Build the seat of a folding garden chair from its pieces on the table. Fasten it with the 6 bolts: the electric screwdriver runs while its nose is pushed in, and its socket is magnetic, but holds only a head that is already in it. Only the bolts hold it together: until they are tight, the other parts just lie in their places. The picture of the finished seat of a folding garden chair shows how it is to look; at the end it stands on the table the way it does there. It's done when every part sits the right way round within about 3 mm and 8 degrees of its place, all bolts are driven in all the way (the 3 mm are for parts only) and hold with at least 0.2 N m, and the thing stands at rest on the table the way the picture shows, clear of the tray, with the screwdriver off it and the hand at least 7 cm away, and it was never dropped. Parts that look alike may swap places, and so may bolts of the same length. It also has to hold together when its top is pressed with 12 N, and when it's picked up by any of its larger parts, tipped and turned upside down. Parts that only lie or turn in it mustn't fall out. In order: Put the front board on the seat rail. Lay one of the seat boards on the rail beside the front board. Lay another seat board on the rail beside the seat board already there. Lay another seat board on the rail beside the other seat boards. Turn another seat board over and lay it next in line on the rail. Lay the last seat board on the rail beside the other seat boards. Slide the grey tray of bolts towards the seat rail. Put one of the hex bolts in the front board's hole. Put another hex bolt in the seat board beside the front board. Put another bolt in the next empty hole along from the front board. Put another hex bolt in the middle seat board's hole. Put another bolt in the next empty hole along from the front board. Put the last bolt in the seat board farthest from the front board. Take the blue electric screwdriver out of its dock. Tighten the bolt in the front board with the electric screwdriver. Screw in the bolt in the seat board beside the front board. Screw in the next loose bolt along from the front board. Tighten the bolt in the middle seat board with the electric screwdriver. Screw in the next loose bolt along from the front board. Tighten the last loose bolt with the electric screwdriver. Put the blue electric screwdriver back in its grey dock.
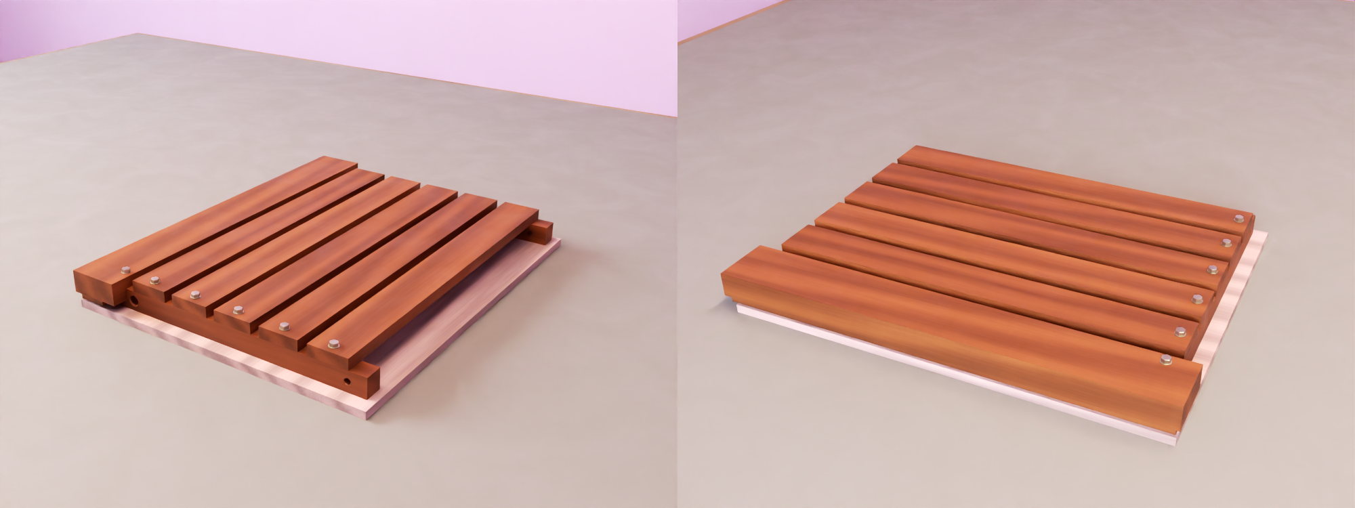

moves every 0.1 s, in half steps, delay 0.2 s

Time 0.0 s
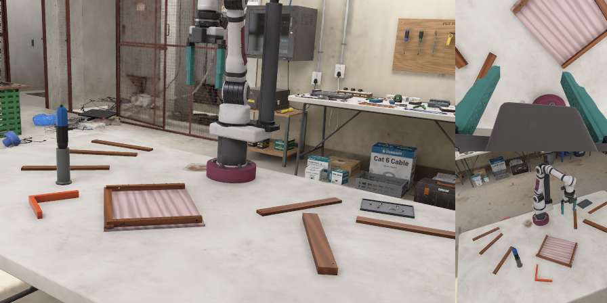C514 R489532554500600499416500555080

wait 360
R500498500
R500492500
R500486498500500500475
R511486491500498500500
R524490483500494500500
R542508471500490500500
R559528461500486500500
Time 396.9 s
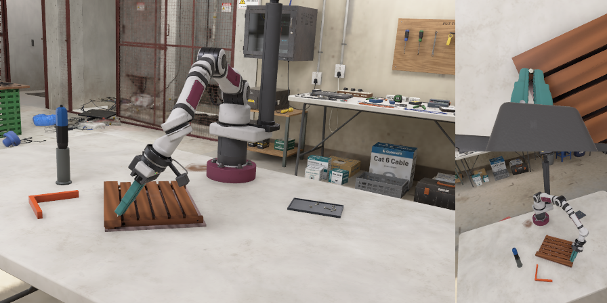C514 R441606516447585503524512596006

R500502500
R498502500
R498500500
hold
hold
hold
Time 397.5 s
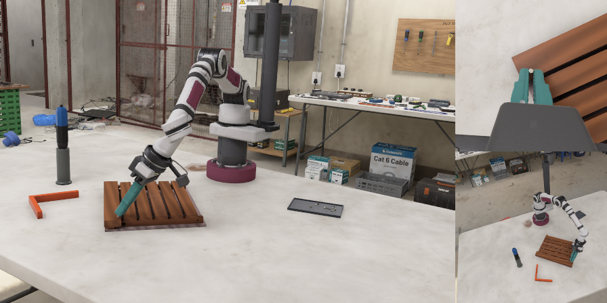C514 R441606516447585503524512596006

R502500500
R502504500
hold
hold
R500506500
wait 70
R500504500
R500502500
R500500500
R500498500
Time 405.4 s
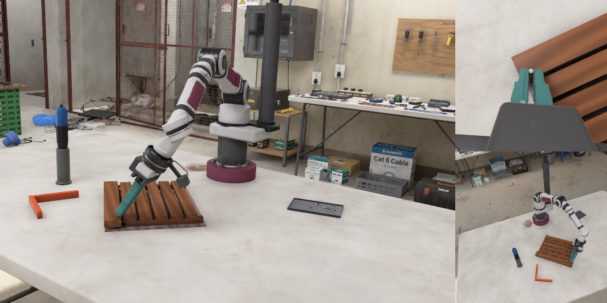C514 R441606516446584503524512596006

hold
R500498502
hold
hold
hold
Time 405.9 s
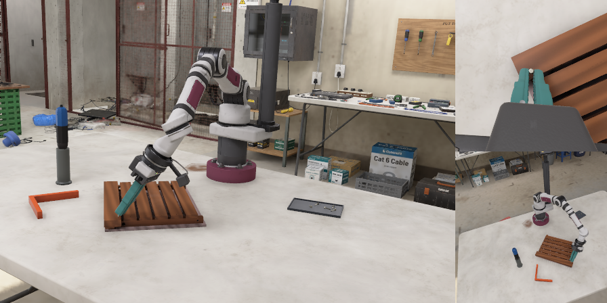C514 R441606516447585503524512596006

hold
hold
R500500498
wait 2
R500502500
R500504500
R500506500
hold
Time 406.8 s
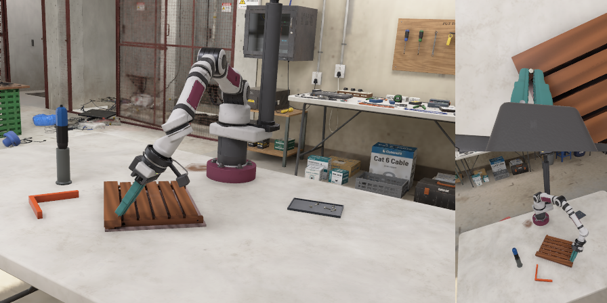C514 R441606516447585503524512596006

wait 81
R498504500
R498500500
R498496500
R500494500
R502494502
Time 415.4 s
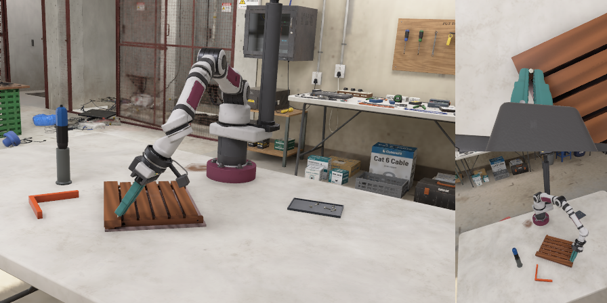C514 R441606516447585503524512596006

hold
R500498500
hold
hold
hold
hold
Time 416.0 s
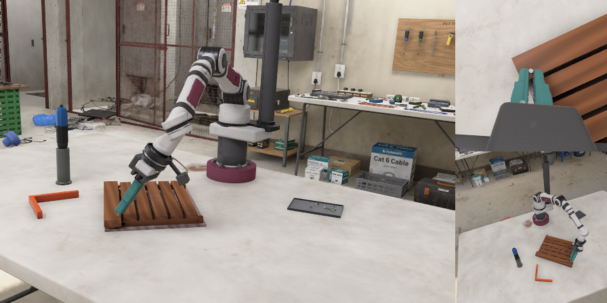C514 R441605516447585503524512596006

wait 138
R500502502
R500504502
R500506502
R500508500
R500508500
R500508500
R500506500
